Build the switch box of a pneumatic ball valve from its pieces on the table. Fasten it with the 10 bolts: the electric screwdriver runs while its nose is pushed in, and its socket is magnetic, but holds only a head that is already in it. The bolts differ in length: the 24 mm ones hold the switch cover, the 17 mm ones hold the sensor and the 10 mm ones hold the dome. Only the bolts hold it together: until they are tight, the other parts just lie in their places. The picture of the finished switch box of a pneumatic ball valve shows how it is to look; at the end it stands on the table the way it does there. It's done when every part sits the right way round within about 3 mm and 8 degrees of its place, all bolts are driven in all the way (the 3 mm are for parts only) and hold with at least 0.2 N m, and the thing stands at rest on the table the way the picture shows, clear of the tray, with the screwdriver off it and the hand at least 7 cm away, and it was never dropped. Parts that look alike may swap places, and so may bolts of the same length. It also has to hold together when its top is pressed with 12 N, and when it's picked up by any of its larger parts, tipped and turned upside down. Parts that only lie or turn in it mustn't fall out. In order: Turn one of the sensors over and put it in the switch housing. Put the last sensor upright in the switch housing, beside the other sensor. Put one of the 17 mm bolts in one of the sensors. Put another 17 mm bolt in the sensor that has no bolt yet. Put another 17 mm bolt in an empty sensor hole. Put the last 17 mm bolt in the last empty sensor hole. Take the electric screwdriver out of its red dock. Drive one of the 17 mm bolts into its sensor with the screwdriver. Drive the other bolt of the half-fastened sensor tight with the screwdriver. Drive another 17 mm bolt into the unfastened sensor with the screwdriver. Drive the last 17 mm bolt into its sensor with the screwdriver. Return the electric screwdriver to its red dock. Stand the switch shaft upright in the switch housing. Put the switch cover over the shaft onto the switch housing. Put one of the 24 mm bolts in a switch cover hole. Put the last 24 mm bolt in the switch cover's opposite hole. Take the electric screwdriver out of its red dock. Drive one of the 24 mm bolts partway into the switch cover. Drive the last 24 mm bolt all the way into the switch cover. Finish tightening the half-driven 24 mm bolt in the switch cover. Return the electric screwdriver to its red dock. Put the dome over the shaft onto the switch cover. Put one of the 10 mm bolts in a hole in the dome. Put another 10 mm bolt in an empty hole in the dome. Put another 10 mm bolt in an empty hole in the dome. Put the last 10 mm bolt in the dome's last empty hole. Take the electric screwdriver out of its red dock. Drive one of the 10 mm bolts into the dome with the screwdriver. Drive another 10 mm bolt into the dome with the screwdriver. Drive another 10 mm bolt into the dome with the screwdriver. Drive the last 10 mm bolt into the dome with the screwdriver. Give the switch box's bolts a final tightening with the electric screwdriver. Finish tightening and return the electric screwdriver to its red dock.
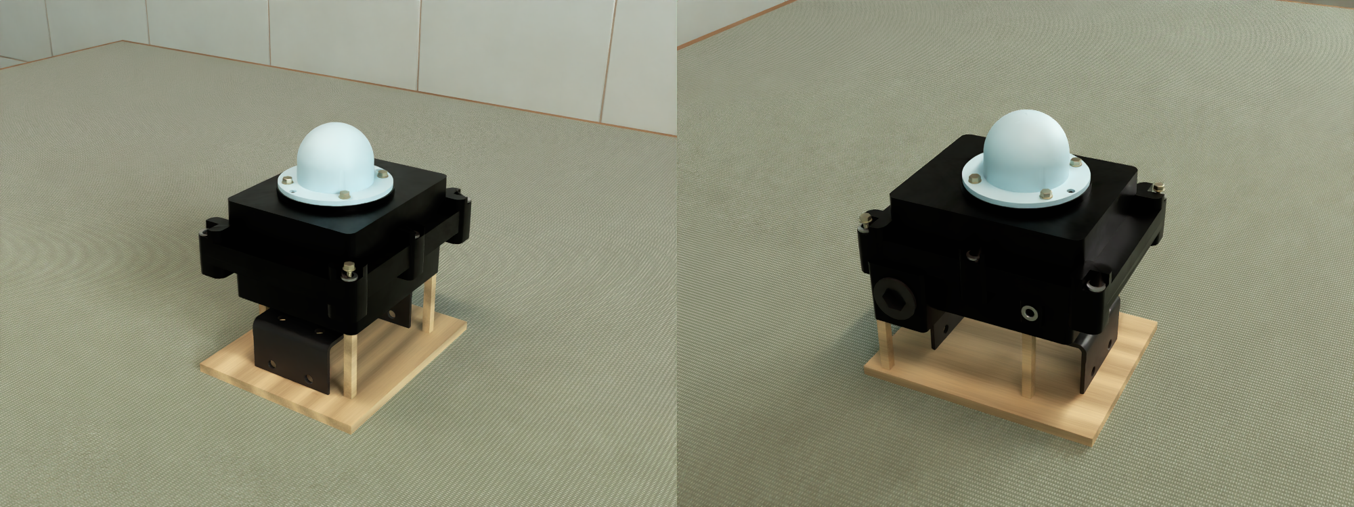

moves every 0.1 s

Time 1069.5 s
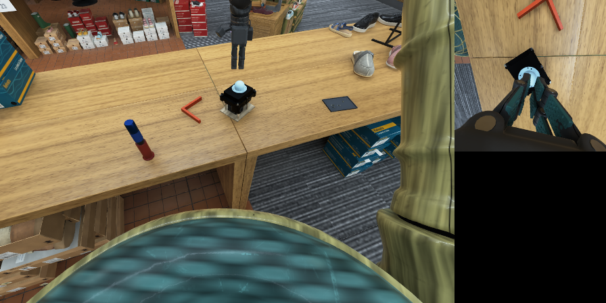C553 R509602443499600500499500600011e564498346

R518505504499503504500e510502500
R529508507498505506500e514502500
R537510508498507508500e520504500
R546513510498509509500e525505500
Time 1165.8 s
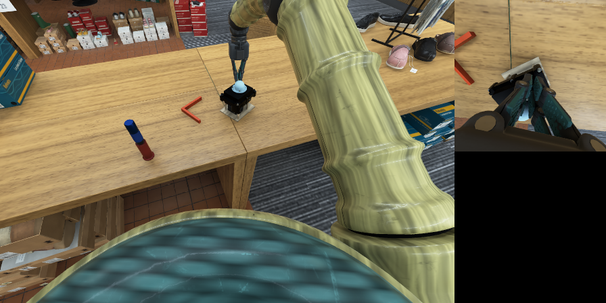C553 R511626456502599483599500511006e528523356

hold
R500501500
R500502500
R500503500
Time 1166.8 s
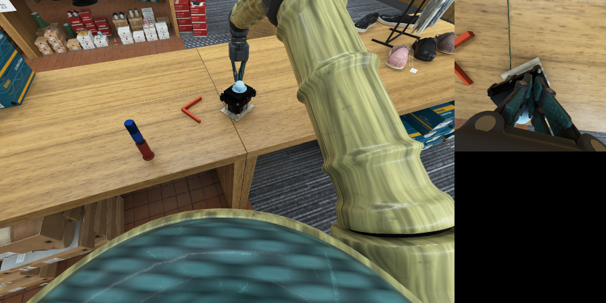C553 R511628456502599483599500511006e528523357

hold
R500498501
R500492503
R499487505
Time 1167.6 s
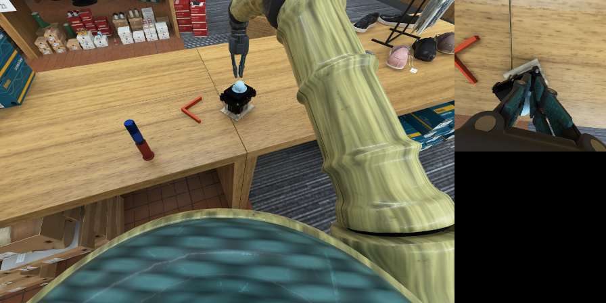C553 R511622459502598482599500511010e528524357

hold
hold
hold
hold
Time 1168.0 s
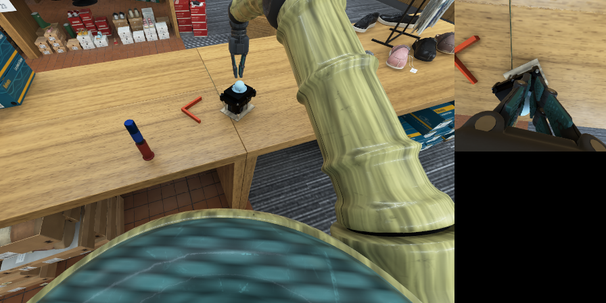C553 R511622459502598482599500511010e528525357

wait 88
R500496500501500500504
R500488500
R499477500
R499466500
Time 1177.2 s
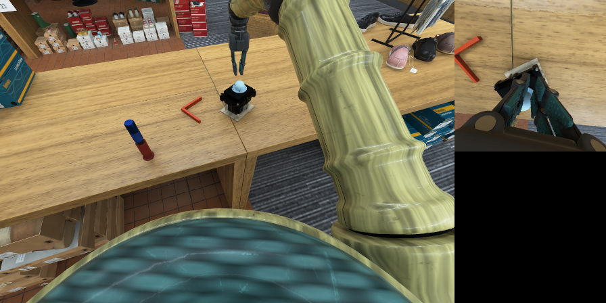C553 R511617459502599483599500511014e528522356

R500461500
R501462499
R501471498499500500500
R500481499499500500503
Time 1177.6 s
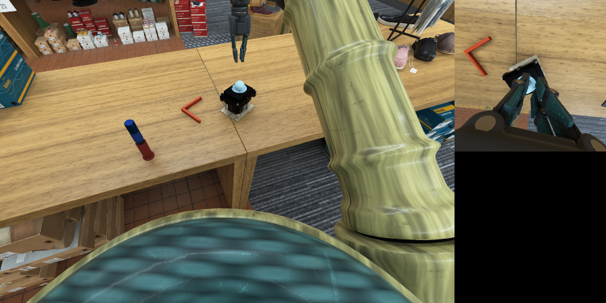C553 R511601459502599483599500511014e529515353

R500491500499500500503
R500497500500500500496
R500499500
hold
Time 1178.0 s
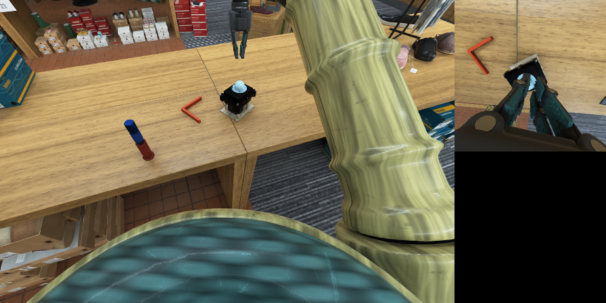C553 R511599459502599483599500511012e529515353

hold
hold
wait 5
R501500500
R504500501500499501500
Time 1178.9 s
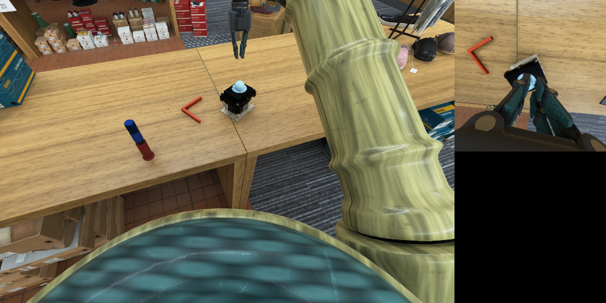C553 R511599459502599483599500511012e529515353

R509500502500498502500
R514500503500497503500
R518501504501496503500
R522501504501495504500
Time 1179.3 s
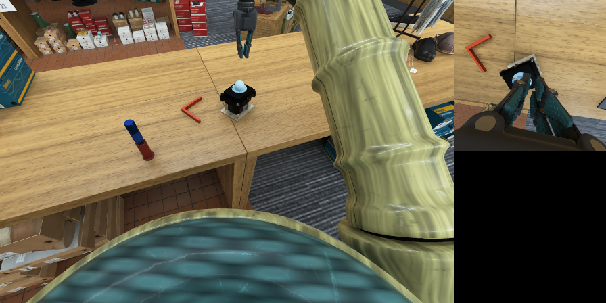C553 R516599460499599483599504516012e534514354

R527500505502495505500
R531501505502494506500
R535502505502493506500
R538503505503492507500
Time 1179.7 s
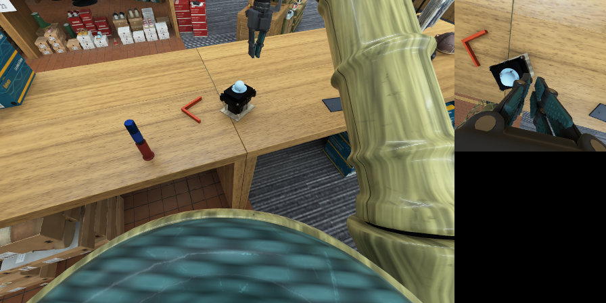C553 R530600462492599486596511525012e545513355

R540503505504492507500
R543503504504491508500e535497498
R546504503505491508500
R547505502506491508500
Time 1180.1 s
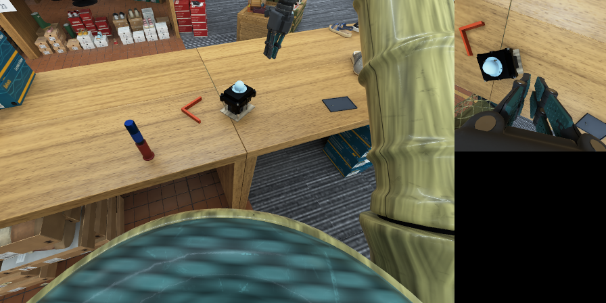C553 R545602464484598489591519536012e561512354

R549505500506490507500
R550506499507490507500e542500493
R550507498508490508500
R549508497508490507500
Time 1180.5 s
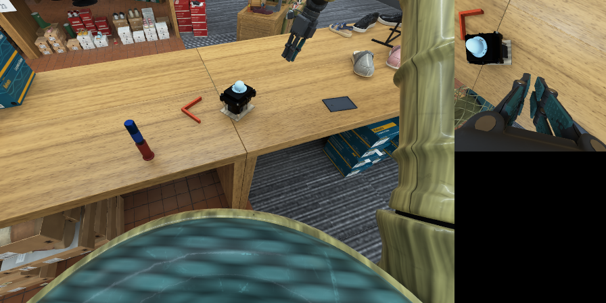C553 R569605464472596497581525553012e580513352

R550509495509490506500e542502489
R549509494510490506500
R547508492510491506500
R545509491510491505500e540505486
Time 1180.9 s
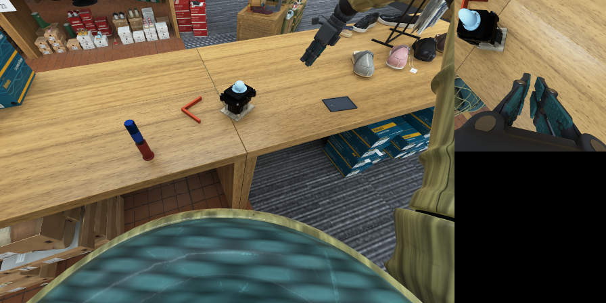C553 R591609462463593505569524568012e599514346

R544510491510492504500
R541511490509492504500
R539510489509493503500
R536510489510493502500e531506484
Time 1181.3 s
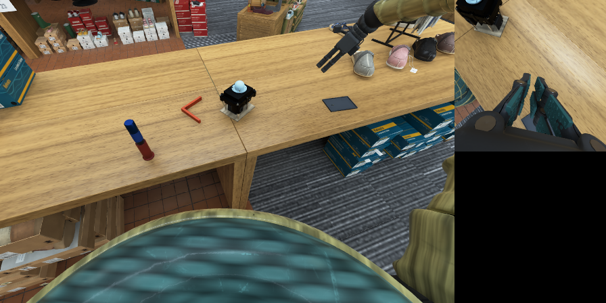C553 R609614457457589513559517579012e615517340

R532508490509494502500
R529508490508495502500
R527508491508495501500
R524508491507496501500e520505488
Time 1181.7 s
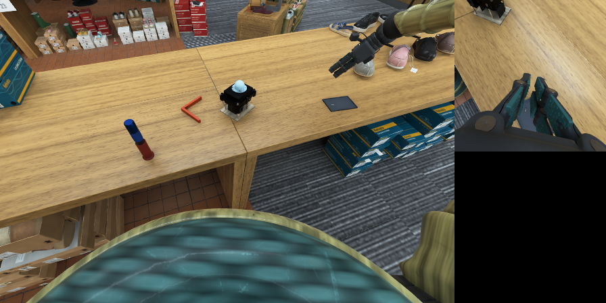C553 R622617453453586521552508585012e627520333

R519506492506497501500
R515505493505497500500
R512504493504497500500
R510503495503498500500
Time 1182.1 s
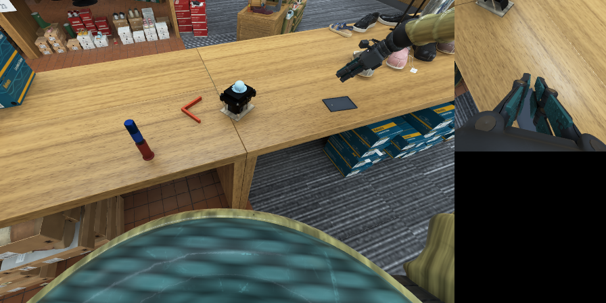C553 R630620450451584525548502588012e634522329

R506502497502499500500
R502500499
hold
hold
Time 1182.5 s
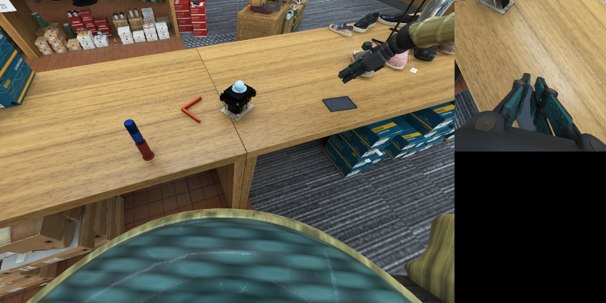C553 R632621450451583526547500588012e635523328

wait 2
R499503500
R499512499
R500525499
R500538499
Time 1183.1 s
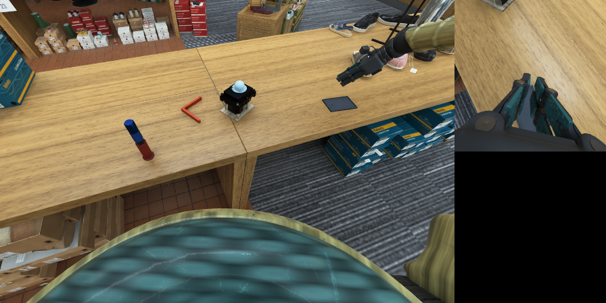C553 R632626450451583526547500588012e636526329

R499545499
R499545499e501524510
R499538499
R499527500
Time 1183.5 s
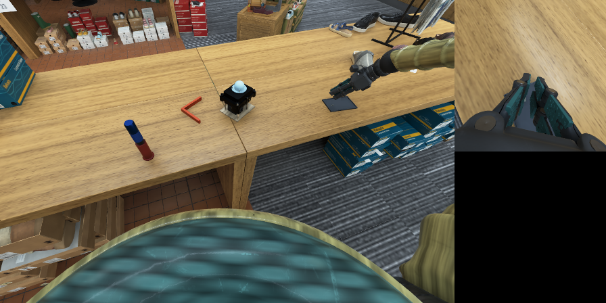C553 R632645449451583526547501588012e636537333

R499516500
hold
R500500500
hold
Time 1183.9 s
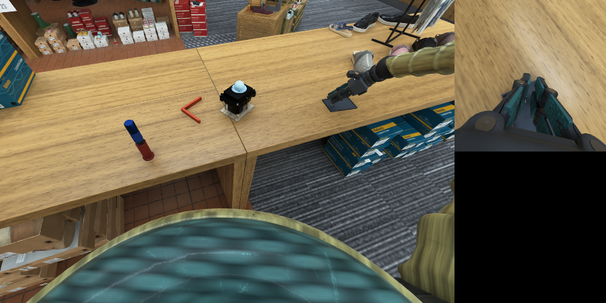C553 R632650449451583526547500588012e636540334

hold
hold
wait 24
R499499499501500501500
R500500499503500505500
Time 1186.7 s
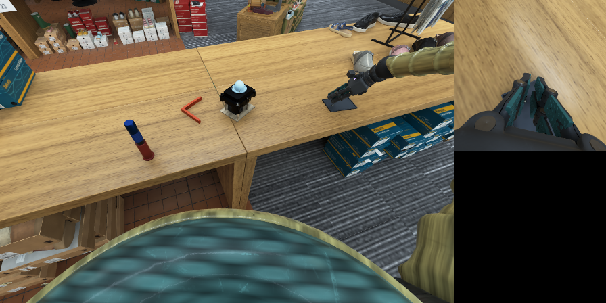C553 R632650449450583526547500588012e637540333

R503501498505500510500
R506503497507500513500
R505504497508500515500
R505503497508500516500
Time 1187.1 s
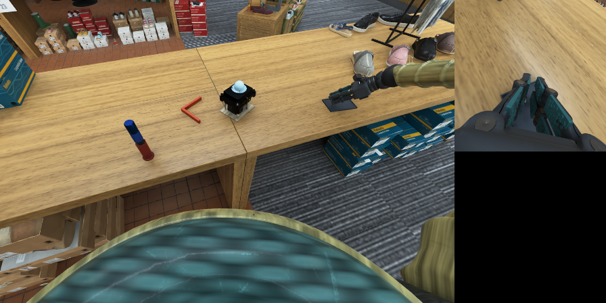C553 R633651449437570533547500588012e645549328

R505503497508500516500
R506504497508500515500
R505505497507500513500
R502505498505500508500
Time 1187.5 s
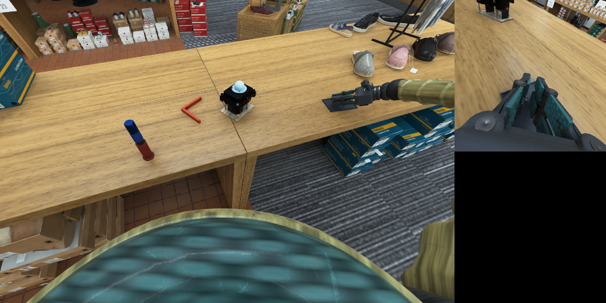C553 R636653447424551539546501589012e651563324

R500505499
R499503499
hold
R499500500
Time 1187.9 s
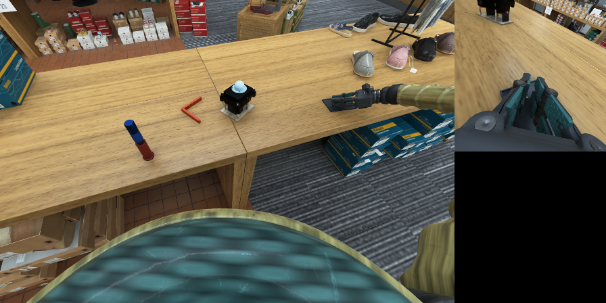C553 R636654447422549540546500589012e652566324

hold
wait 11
R499500500500500500494
hold
hold
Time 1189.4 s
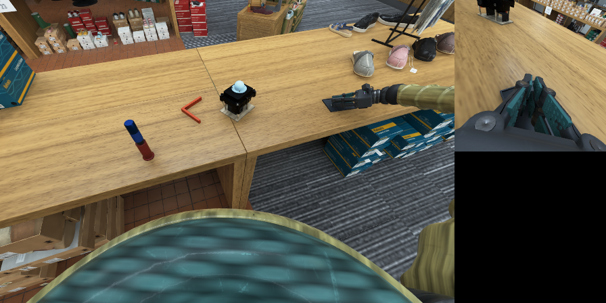C553 R636654447423549540546500589006e652566324

hold
hold
R499496500
R499492501
R499490501
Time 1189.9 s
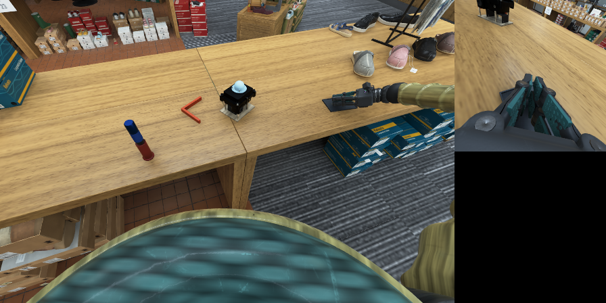C553 R636652447423549541546500589006e652565323

R499491500
R499494500
hold
hold
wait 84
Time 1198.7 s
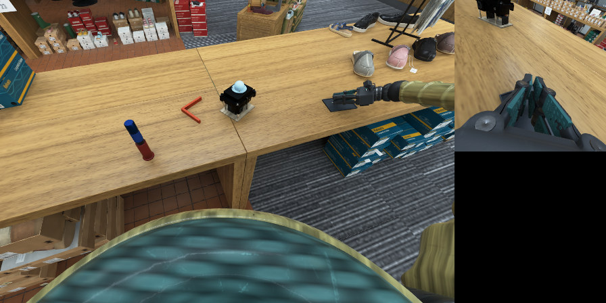C553 R636651448423549540546500589006e652563323

R499496500
R499485500
R499476499
R499476499
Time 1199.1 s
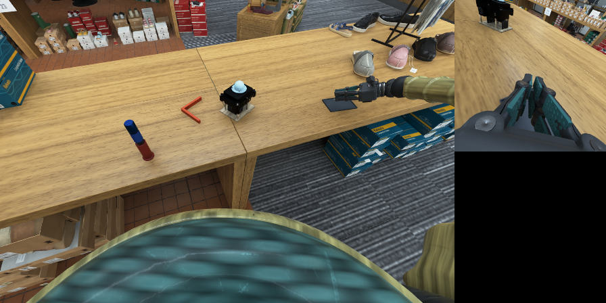C553 R636644448423549541546500589006e653560322

R499482500
R499491501
hold
hold
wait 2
